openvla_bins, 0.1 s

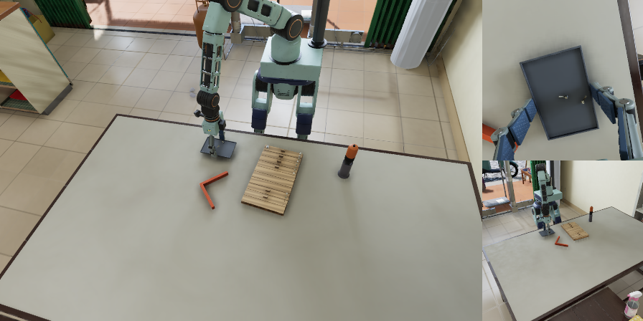R -106 -70 1304, 7 60 80, 30 -78 55, 95. Base. Camera 1025, -8 -60 -80

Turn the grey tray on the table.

127 129 130 127 121 119 148 128 128 128
